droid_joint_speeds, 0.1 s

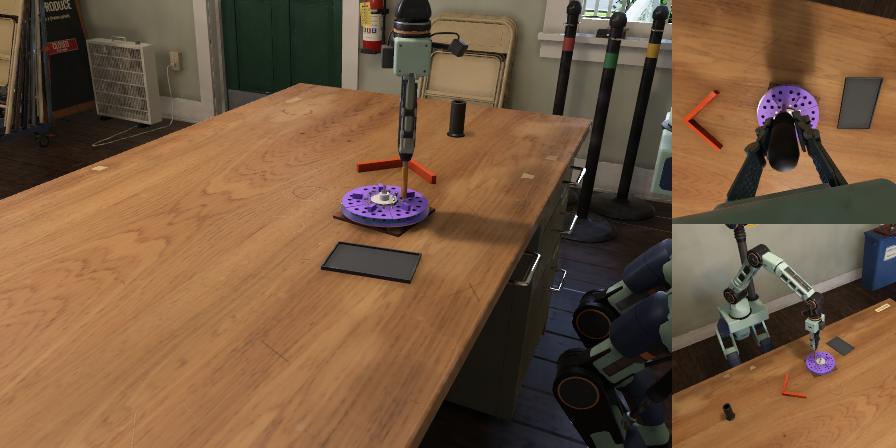R joints -28 35 -1 88 1 57 1, 516 247 154, 0 0 -100, -43 90 0, 32. Torso joints 306. Base. Camera 110 1312 509, 42 -81 -42, -89 -46 1

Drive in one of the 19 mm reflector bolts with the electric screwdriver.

[0.00, 0.00, 0.00, 0.00, 0.00, 0.00, 0.00, 1.00, 0.000, 0.000, 0.000, 0.00]
